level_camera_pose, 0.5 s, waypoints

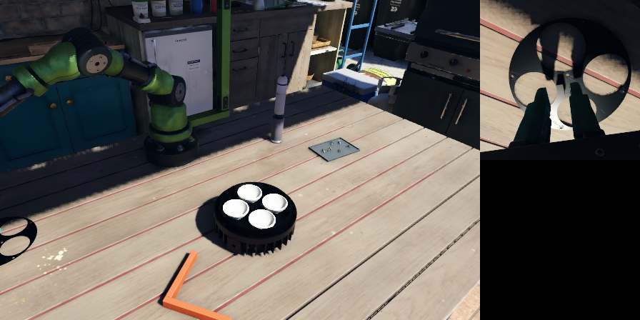R -528 553 520, 0 100 0, 30 0 95, 26. Camera 590, 2 55 83, 100 -4 0
R368638380500600500530500595026

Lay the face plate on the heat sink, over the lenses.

R368643380500600500529500596026
